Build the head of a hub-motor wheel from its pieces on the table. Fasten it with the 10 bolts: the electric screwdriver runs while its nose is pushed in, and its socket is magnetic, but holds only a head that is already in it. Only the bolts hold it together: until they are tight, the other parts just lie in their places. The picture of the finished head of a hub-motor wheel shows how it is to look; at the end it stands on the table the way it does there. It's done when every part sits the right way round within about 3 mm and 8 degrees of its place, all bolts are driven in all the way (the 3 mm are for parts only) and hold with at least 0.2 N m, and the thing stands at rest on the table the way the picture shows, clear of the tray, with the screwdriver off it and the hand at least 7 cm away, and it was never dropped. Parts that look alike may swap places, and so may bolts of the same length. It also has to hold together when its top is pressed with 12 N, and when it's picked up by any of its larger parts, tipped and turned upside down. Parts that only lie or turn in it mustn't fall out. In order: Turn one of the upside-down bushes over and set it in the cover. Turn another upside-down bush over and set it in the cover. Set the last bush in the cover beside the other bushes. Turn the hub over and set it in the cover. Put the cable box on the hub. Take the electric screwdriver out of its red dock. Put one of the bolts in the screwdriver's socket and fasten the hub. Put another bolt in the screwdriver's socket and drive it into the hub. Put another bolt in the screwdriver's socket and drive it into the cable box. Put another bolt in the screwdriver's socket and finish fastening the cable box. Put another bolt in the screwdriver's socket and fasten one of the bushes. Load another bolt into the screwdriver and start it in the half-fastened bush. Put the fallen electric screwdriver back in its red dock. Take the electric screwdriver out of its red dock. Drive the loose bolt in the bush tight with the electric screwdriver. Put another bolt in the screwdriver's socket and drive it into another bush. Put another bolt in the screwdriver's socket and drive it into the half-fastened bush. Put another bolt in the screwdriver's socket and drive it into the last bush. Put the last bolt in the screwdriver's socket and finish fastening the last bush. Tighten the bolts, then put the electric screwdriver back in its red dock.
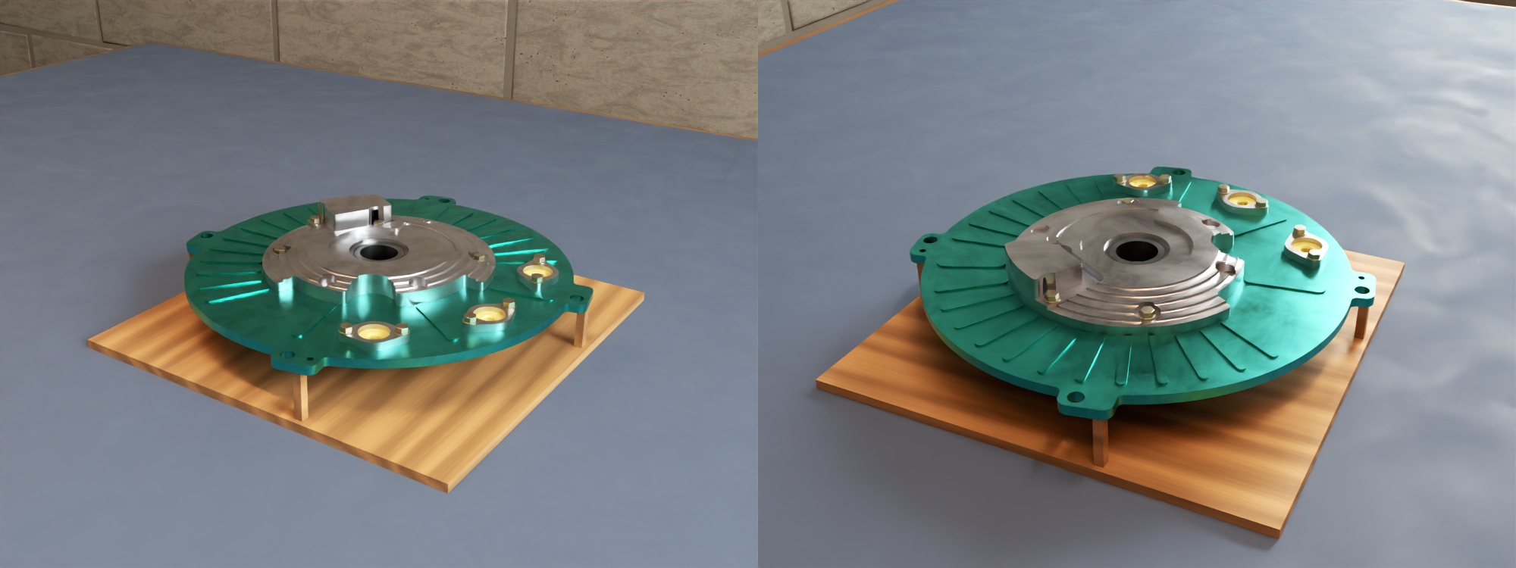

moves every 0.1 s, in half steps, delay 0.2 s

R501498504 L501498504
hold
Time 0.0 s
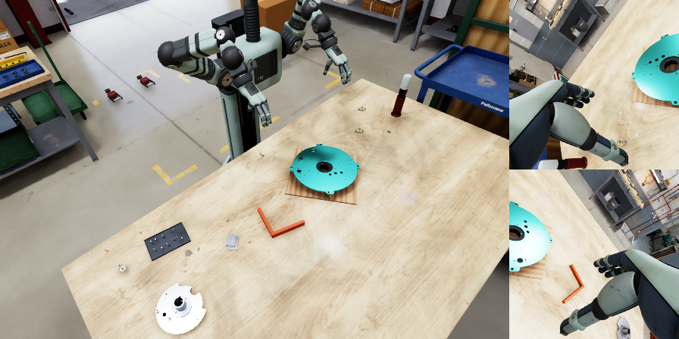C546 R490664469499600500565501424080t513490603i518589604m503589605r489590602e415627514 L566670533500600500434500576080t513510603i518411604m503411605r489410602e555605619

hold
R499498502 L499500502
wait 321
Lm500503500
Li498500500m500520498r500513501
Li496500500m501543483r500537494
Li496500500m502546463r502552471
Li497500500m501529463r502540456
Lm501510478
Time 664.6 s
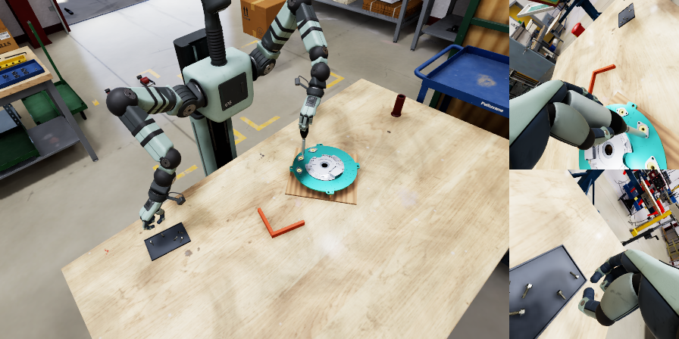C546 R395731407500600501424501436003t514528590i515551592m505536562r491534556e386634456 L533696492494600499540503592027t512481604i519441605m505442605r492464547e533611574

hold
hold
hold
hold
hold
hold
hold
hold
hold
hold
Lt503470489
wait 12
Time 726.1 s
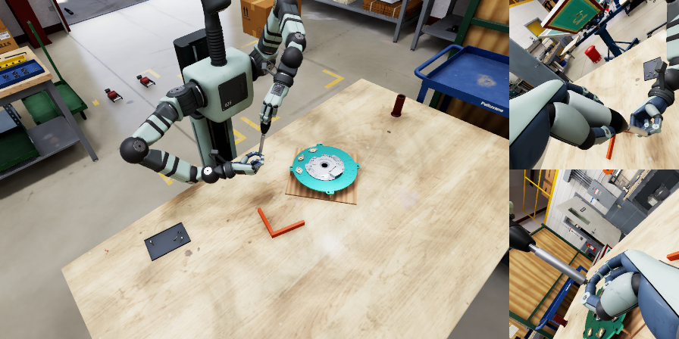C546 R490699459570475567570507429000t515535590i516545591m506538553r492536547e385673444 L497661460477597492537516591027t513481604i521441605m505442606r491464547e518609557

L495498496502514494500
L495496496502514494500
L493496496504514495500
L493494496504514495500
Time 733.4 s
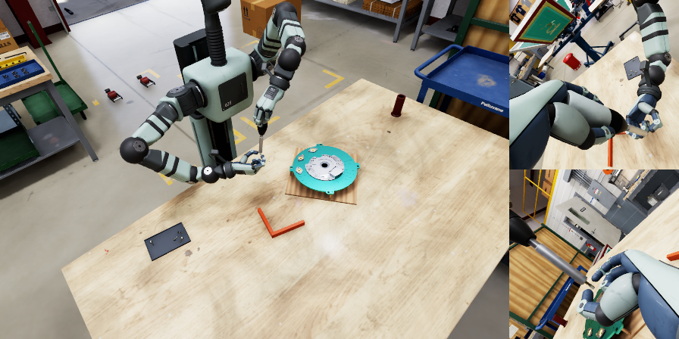C546 R490699459570475567570507429007t514525591i515554592m506536562r492534555e385673444 L494660457486599502557507582027t513481604i521441605m505442605r491464547e517613548

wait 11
Li497516495
hold
hold
hold
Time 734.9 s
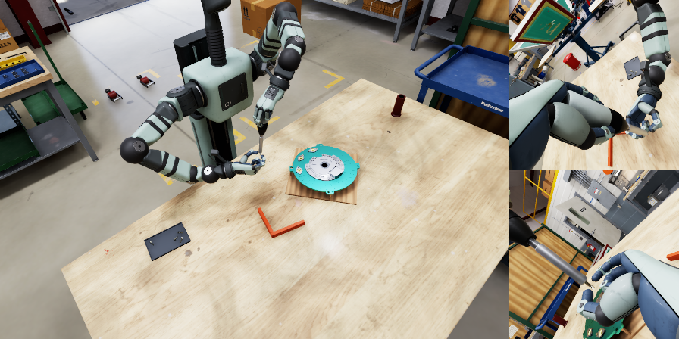C546 R490699459570475567570507429007t514525591i515554592m506536562r492534555e385673444 L494660457486599502557507582027t513481604i520441605m505442605r491464547e517613548

hold
hold
Lm499514495
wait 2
Lt503470489
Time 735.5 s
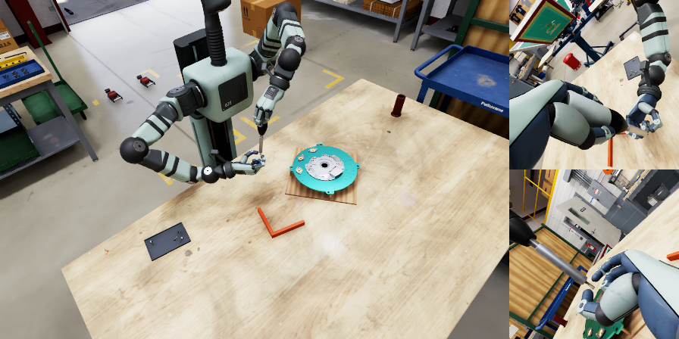C546 R490699459570475567570507429007t514525591i515554592m506536562r492534555e385673444 L494660457486599502557507582027t513481604i520441605m505442606r491464547e517613548

Lt502470489
hold
hold
Lm501514494
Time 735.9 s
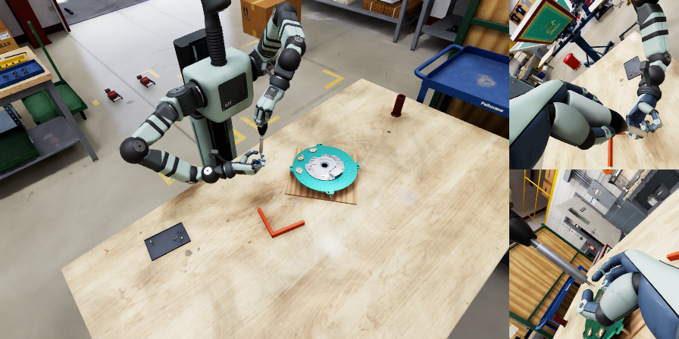C546 R490699459570475567570507429007t514525591i515554592m506536562r492534555e385673444 L494660457486599502557507582027t513481604i520441605m504442606r491464547e517613548

hold
hold
hold
hold
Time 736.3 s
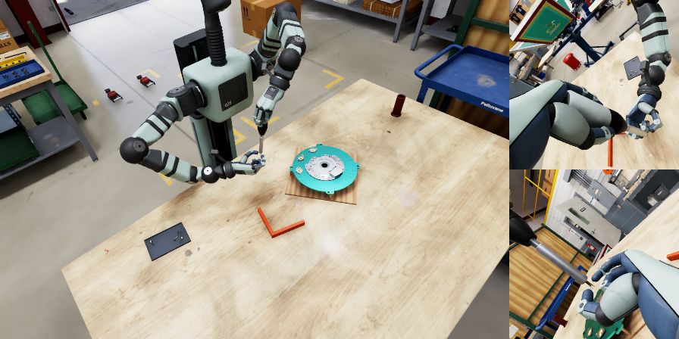C546 R490699459570475567570507429007t514525591i515554592m506536562r492534555e385673444 L494660457486599502557507582027t513481604i520441605m505442606r491464547e517613548

hold
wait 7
R497498501
R494500498 L501494504
R489502494 L503492505
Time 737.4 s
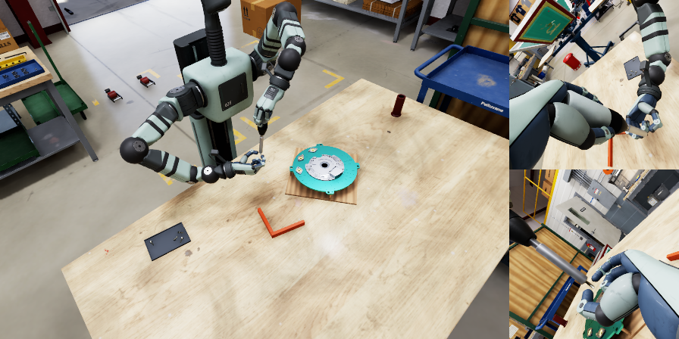C546 R490699459570475567570507429007t514525591i515554592m506536562r492534555e385673444 L494660457486599502557507582027t513481604i520441605m505442606r491464547e517613548

R482506486497496503500 L506488506
R473510479494494506500 L511488510
R463512471491490510500 L516492516498502499500
R456512467485486514500 L520496521
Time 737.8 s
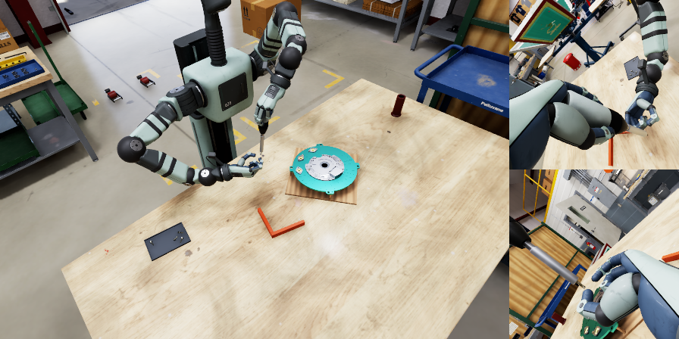C546 R487700456569477568571507430007t514525591i515554592m506536562r492534555e382673446 L495659457486599502557507582027t513481604i520441605m505442606r491464547e517613548

R454512466480484517500 L526502523499502497500
R458512467480482517500 L531510527
R460510468478480516500 L530514531499502497500
R462508469475478517500 L530514531499502497500
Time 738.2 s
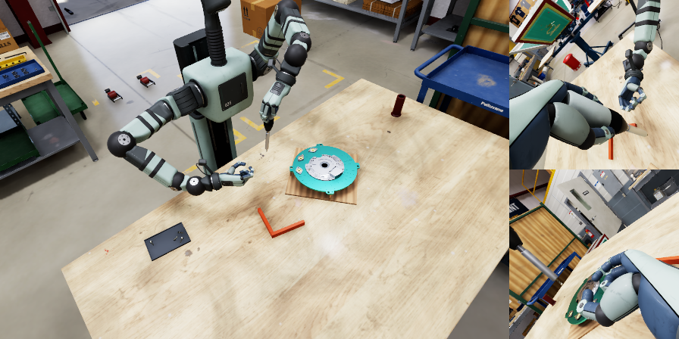C546 R476704448562495578579507439007t514525591i515554592m506536562r492534555e372671452 L501660462487599501558507581027t513481604i520441605m505442606r491464547e520611553

R461508471475478517500 L529516528499502496500
R463510473476480515500e504484499 L527518528499502496500
R463510473474480515500 L527518528
R464508474473478512500 L529518526501504498500
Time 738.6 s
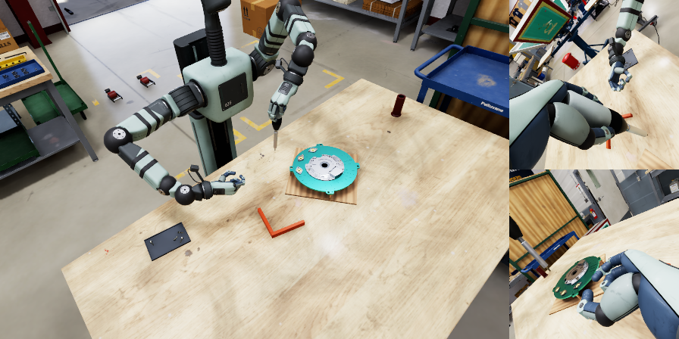C546 R468707441550514586586507449007t514525591i515554592m506536562r492534555e371669453 L507664467489599501559506580027t513481604i520441605m505442606r491464547e521610556

R464506474473478512500 L531518527499504497500
R464510474473480512500 L527522528499502497500
R464510474472480510500 L522522528
R464512474472478508500 L522522528501502498500
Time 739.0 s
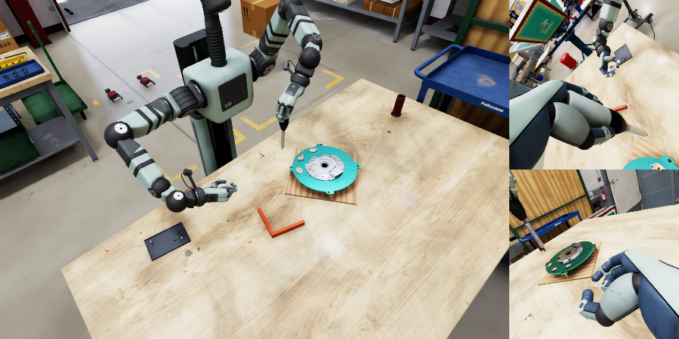C546 R460710435534535587592507462007t514525591i515554592m506536562r492534555e374662451 L513669472491600500561505579027t513481604i520441605m505442606r491464547e523610560

R464514476472480508500 L525522527499502496500
R465514478472480508500 L525524525499502496500
R465510478471478505500 L523526526
R466512476471478505500 L521526526499502497500
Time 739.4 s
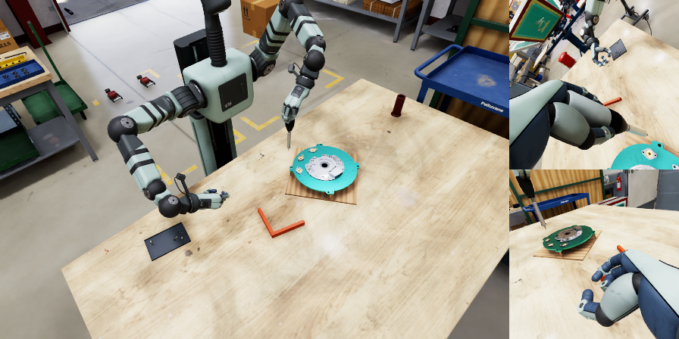C546 R451714428518555582597506475007t514525591i515554592m506536562r492534555e380655449 L518674477493600500562504578027t513481604i520441605m505442606r491464547e524610563

R466512476472480503500 L522528522
R465510478472480503500 L523530520501502498500
R466512481470478501500 L521532519501502498500
R466516481471478499500 L518534516499502497500
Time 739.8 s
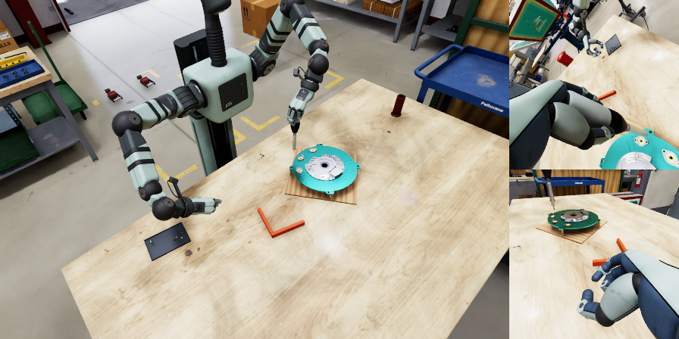C546 R443718422504572569599505489007t514525591i515554592m506536562r492534555e386650448 L524681482495600500563504577027t513481604i520441605m505442606r491464547e526610564

R464520480471480499500 L512534514
R464522476471480499500 L506532513
R464522474472480497500 L505528510
R463522473472480495500 L504522508
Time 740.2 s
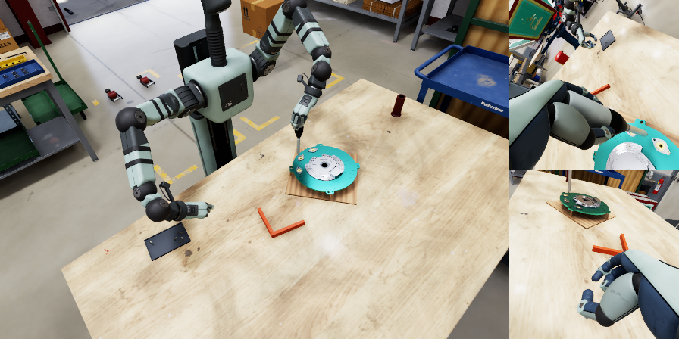C546 R435723416494586551600504504007t514525591i515554592m506536562r492534555e391647448 L527689485496600499564503577027t513481604i520441605m505442606r491464547e528611564

R461522477472480495500 L504514506
R463524479471480493500 L502506507
R464524480471480493500 L500502506
R464526480473480491500 L501498504
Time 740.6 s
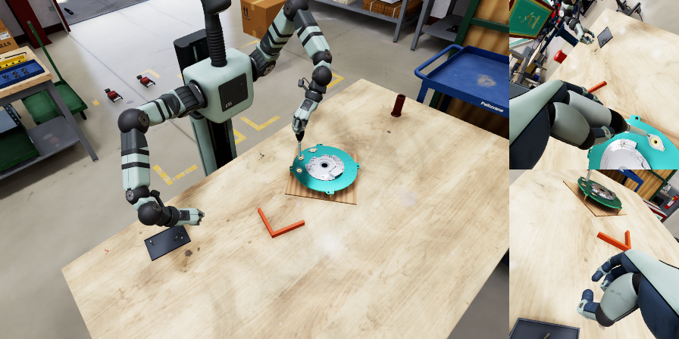C546 R426729409491595531598503519007t514525591i515554592m506536562r492534555e393647447 L528694486496600500564503577027t513481604i520441605m505442606r491464547e529612562

R464532480475480492500
R466538481478482491500
R471536486480486491500
R476532490484490493500
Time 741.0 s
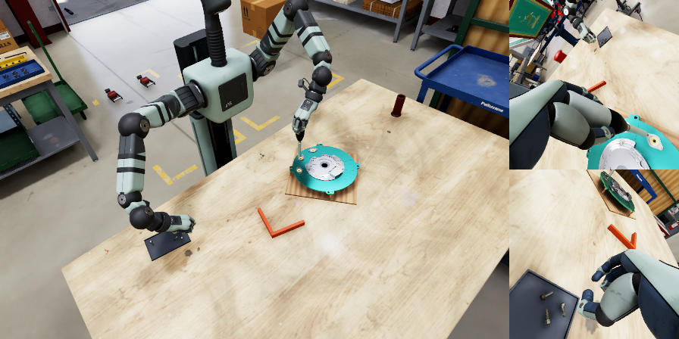C546 R419736403495599510594501534007t514525591i515554592m506536562r492534555e392650446 L528694486496600500564503577027t513481604i520441605m505442606r491464547e529613562

R487522496490494497500
R494514500494496498500
hold
hold
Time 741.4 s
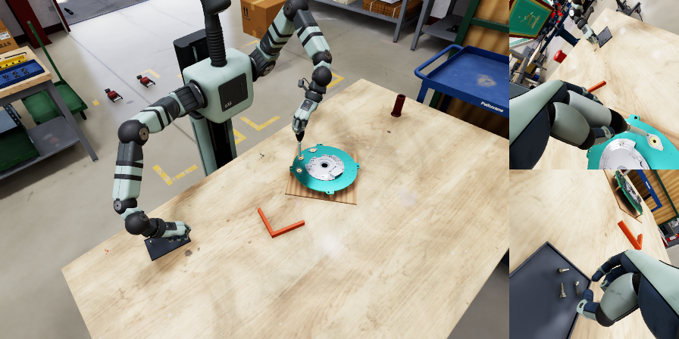C546 R415742400499600500592501540007t514525591i515554592m506536562r492534555e390656445 L528694486496600500564503577027t513481604i520441605m505442606r491464547e529613562

hold
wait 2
Li499516495
hold
hold
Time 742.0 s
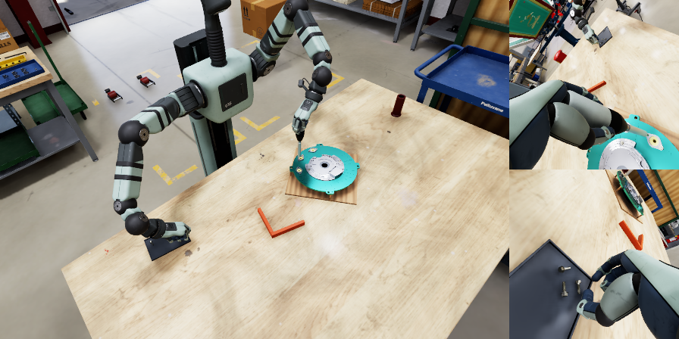C546 R414743400499600500591501541007t514525591i515554592m506536562r492534555e390657445 L528694486496600500564503577027t513481604i520441605m505442606r491464547e529613562

Li497515495
hold
Lt503470489
hold
Lt504470489
hold
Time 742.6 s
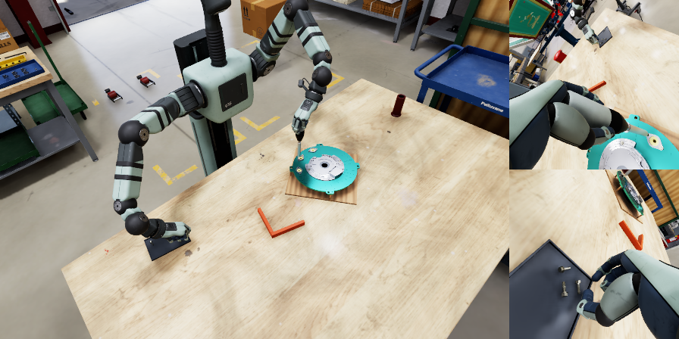C546 R414743400499600500591501540007t514525591i515554592m506536562r492534555e390657445 L528694486496600500564503577027t513481604i521442605m506442606r491464547e529613562

hold
hold
hold
hold
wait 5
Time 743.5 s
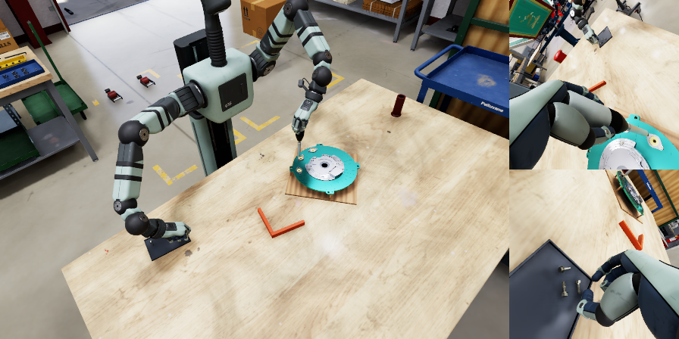C546 R414743400499600500591501540007t514525591i515554592m506536562r492534555e390657445 L528694486496600500564503577027t513481604i521442605m506442606r491464547e529613562

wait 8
Lt504470489
hold
hold
Lm499514494
L502500501
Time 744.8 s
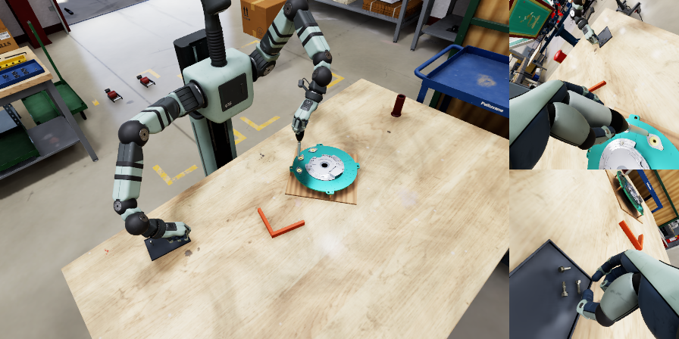C546 R414743400499600500591501540007t514525591i515554592m506536562r492534555e390657445 L528694486496600500564503577027t514481604i521442605m506442606r491464547e529613562

L503502499
L503502499
L502500501
L501498503
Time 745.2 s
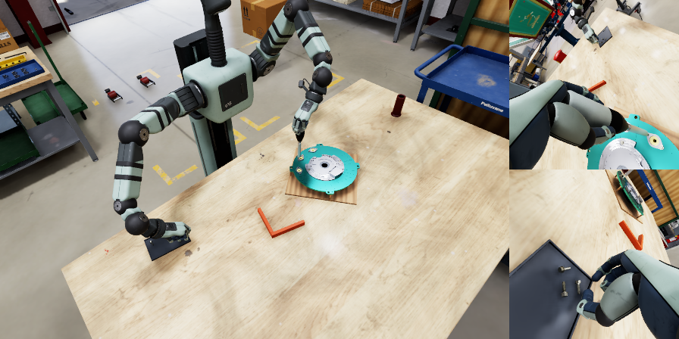C546 R414743400499600500591501540007t514525591i515554592m506536562r492534555e390657445 L529695485496600500564503577027t514481604i521442605m505442606r491464547e529613561

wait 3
Lt503470489
Li497516495
hold
hold
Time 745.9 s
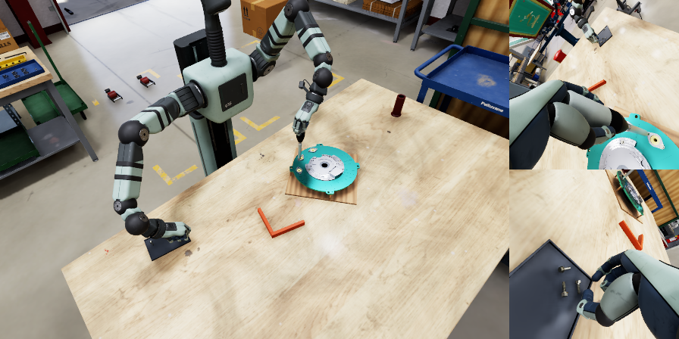C546 R414743400499600500591501540007t514525591i515554592m506536562r492534555e390657445 L529695485496600500564503577027t514481604i521442605m505442606r491464547e530613561

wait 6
Lt502470489
hold
hold
hold
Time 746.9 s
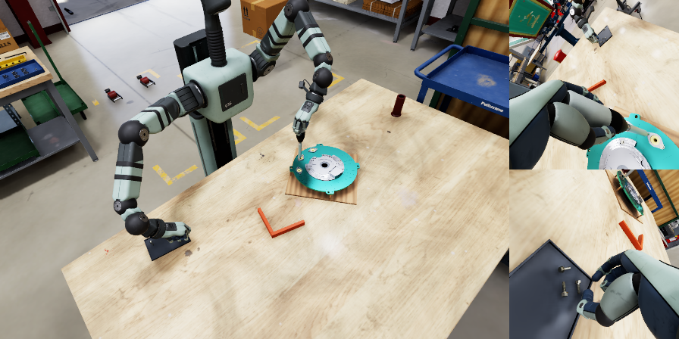C546 R414743400499600500591501540007t514525591i515554592m506536562r492534555e390657445 L529695485496600500564503577027t514481604i521442605m505442606r491464547e530613561

hold
hold
hold
hold
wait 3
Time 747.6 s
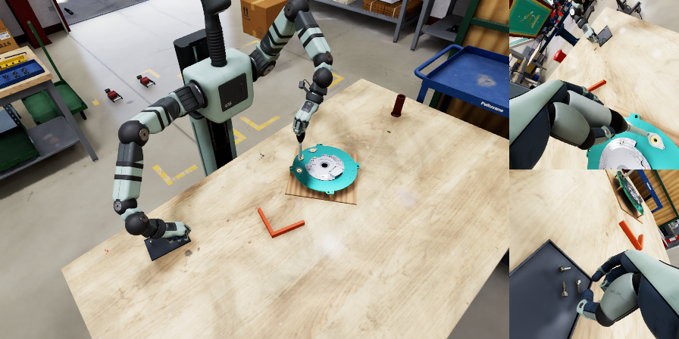C546 R414743400499600500591501540007t514525591i515554592m506536562r492534555e390657445 L529695485496600500564503577027t513481604i521442605m505442606r491464547e530613561

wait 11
L499498504
hold
L499500504
L501502504
L501502504
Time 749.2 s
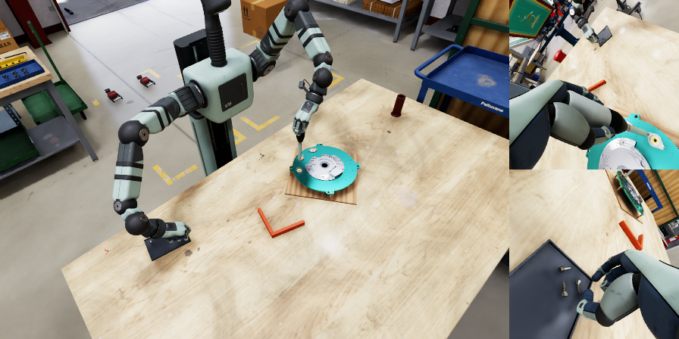C546 R414743400499600500591501540007t514525591i515554592m506536562r492534555e390657445 L529696485496600500564503577027t513481604i521442605m505442606r491464547e530613561

hold
L501502504
hold
hold
hold
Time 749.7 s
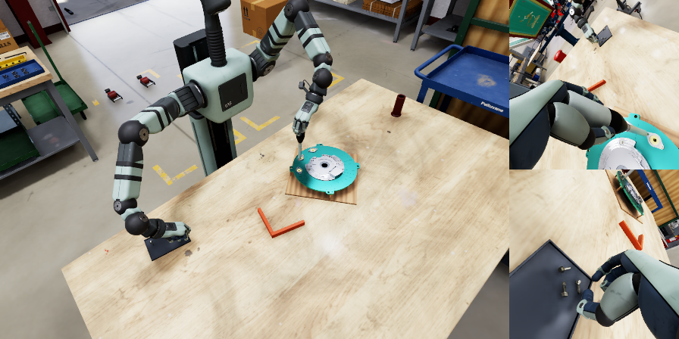C546 R414743400499600500591501540007t514525591i515554592m506536562r492534555e390657445 L529696485496600499564503577027t513481604i521442605m505442606r491464547e530613561

hold
hold
L501498504
hold
L501496504
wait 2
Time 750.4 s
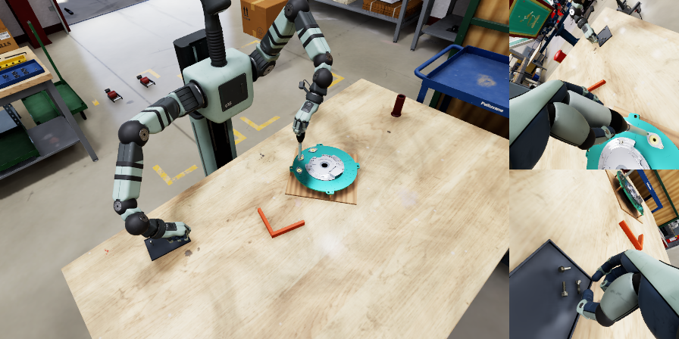C546 R414743400499600500591501540007t514525591i515554592m506536562r492534555e390657445 L529696486496600500564503577027t513481604i521442605m505442606r491464547e530613561

L499496502
hold
hold
hold
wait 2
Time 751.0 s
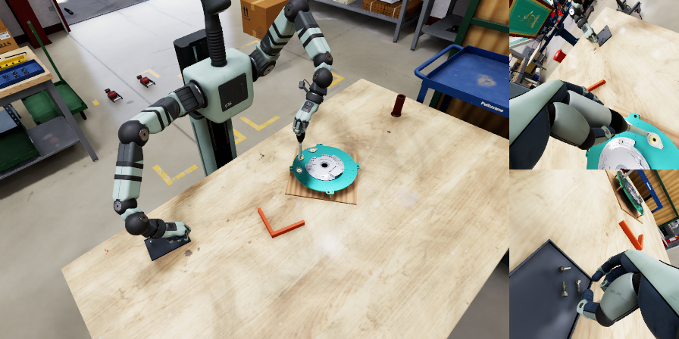C546 R414743400499600500591501540007t514525591i515554592m506536562r492534555e390657445 L529696485496600500564503577027t513481604i521442605m505442606r491464547e530613561

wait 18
Lm500513495
hold
hold
hold
hold
hold
hold
hold
hold
hold
hold
hold
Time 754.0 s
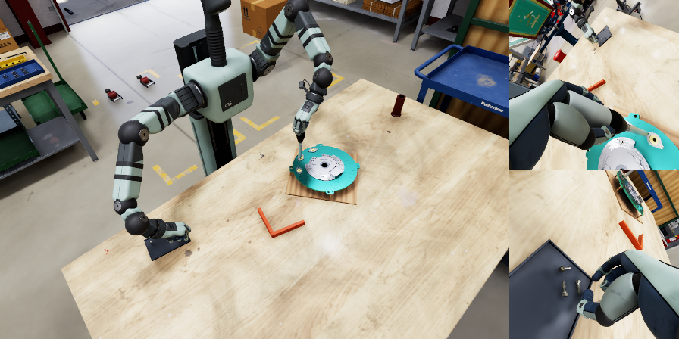C546 R414743400499600500591501540007t514525591i515554592m506536562r492534555e390657445 L529696485496600500564503577027t513481604i521442605m505442606r491464547e530613561

hold
L499498504
L499500502
L499500502
L499500502
L499502502
hold
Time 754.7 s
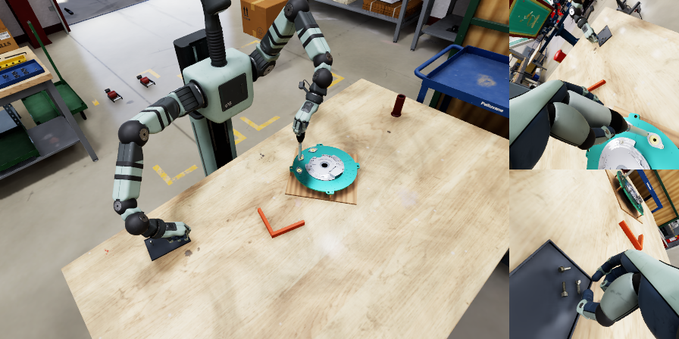C546 R414743400499600500591501540007t514525591i515554592m506536562r492534555e390657445 L529696485496600500564503577027t513481604i521442605m505442606r491464547e530613561

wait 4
L499500504
L499498504
hold
L499496502
hold
hold
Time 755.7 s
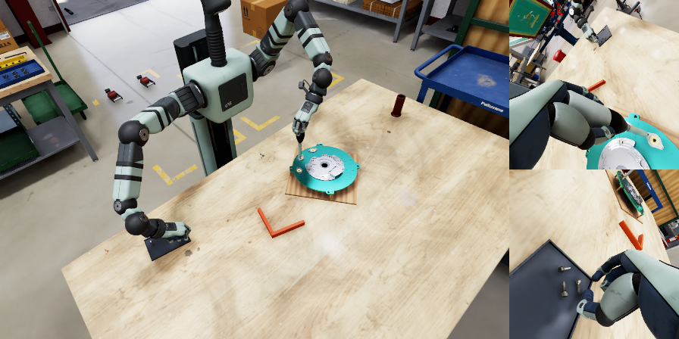C546 R414743400499600500591501540007t514525591i515554592m506536562r492534555e390657445 L529696485496600500564502577027t513481604i521442605m505442606r491464547e529613561

hold
hold
hold
hold
hold
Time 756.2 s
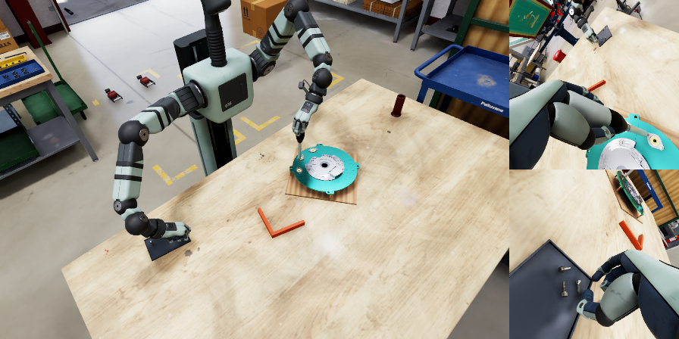C546 R414743400499600500591501540007t514525591i515554592m506536562r492534555e390657445 L528696485496600500564503577027t513481604i521442605m505442606r491464547e529613561

hold
hold
hold
hold
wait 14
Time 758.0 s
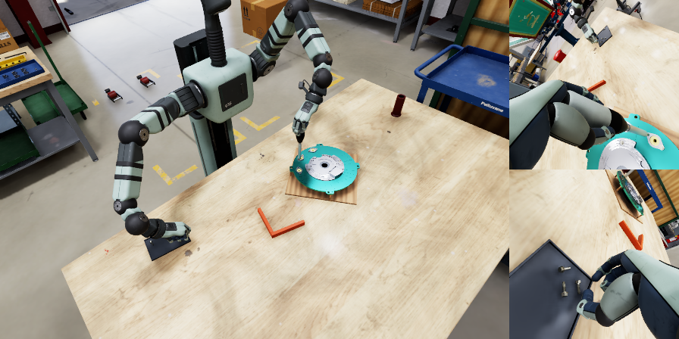C546 R414743400499600500591501540007t514525591i515554592m506536562r492534555e390657445 L528696485496600500564503577027t513481604i521442605m505442606r491464547e529613561

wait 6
Li497517494
hold
hold
hold
hold
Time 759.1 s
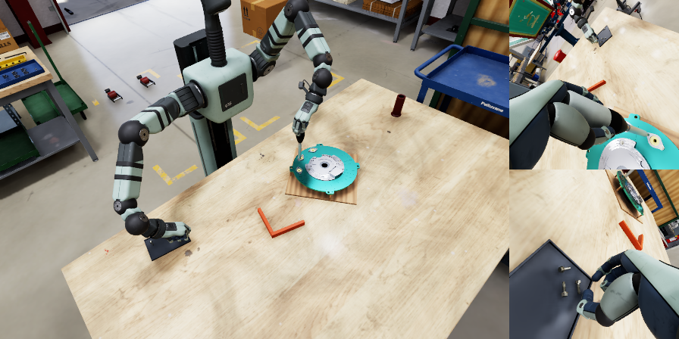C546 R414743400499600500591501540007t514525591i515554592m506536562r492534555e390657445 L528696485496600500564503577027t513481604i520442605m505442606r491464547e529613561

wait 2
L499498504
hold
L499500504
L501500504
Li498516495
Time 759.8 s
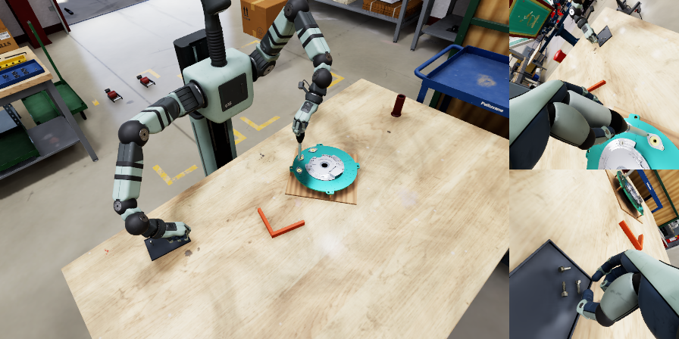C546 R414743400499600500591501540007t514525591i515554592m506536562r492534555e390657445 L528696485496600500564503577027t513481604i520442605m505442606r491464547e529613561

hold
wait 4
Lt502470489
L501496504
L499494504
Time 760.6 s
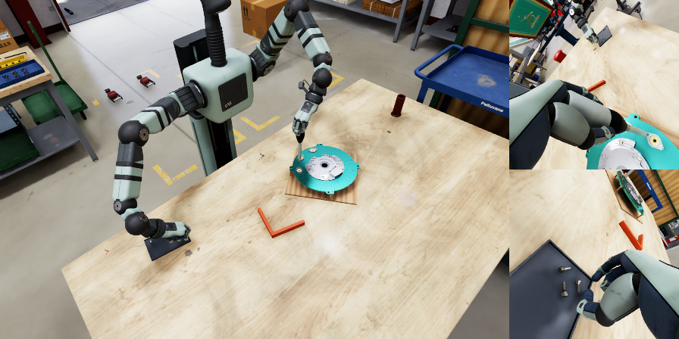C546 R414743400499600500591501540007t514525591i515554592m506536562r492534555e390657445 L528696485496600499564503577027t513481604i520442605m505442606r491464547e529613561

L499494502
L499494502
hold
hold
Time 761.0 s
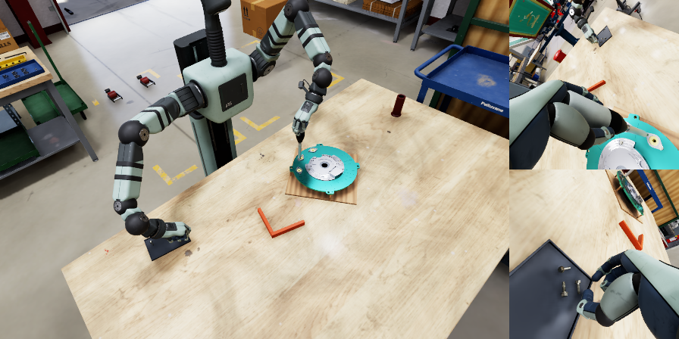C546 R414743400499600500591501540007t514525591i515554592m506536562r492534555e390657445 L528696485496600500564503577027t512481604i520442605m505442606r491464547e529613561

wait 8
Lt504470489
hold
hold
hold
